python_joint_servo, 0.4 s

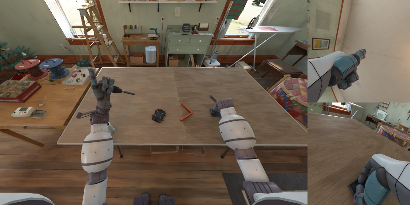R joints 24 30 0 95 2 -78 70, 672 -518 762, 16 12 -98, 45 -89 -4, 0, tips 24 45 132, 27 72 134, 9 54 90. L joints 13 4 9 117 146 -56 3, 496 180 1217, -30 -64 71, -91 -4 -42, 0, tips 87 -116 98, 31 -47 93, 7 -45 86. Torso joints 522. Base. Head 0 50. Camera 161 0 1492, 64 0 -77, 0 -100 0
right.servo_j([0.415, 0.518, 0.001, 1.650, 0.033, -1.354, 1.215])
right.gripper.move(0.000)
right.move_thumb(0.024, 0.045, 0.132)
right.move_index(0.027, 0.072, 0.134)
right.move_middle(0.009, 0.054, 0.090)
left.servo_j([0.232, 0.072, 0.151, 2.035, 2.555, -0.974, 0.047])
left.gripper.move(0.000)
left.move_thumb(0.087, -0.116, 0.098)
left.move_index(0.031, -0.047, 0.093)
left.move_middle(0.007, -0.045, 0.086)
torso.move(0.522)
base.move(0.000, 0.000, 0.000)
head.move(0.000, 0.874)

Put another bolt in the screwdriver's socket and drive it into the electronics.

right.servo_j([0.416, 0.517, 0.001, 1.645, 0.037, -1.354, 1.213])
right.move_thumb(0.024, 0.048, 0.131)
right.move_index(0.027, 0.068, 0.133)
right.move_middle(0.009, 0.054, 0.084)
left.servo_j([0.234, 0.072, 0.151, 2.035, 2.554, -0.976, 0.046])
left.move_thumb(0.083, -0.118, 0.098)
left.move_index(0.032, -0.048, 0.088)
left.move_middle(0.007, -0.047, 0.082)
head.move(0.002, 0.876)
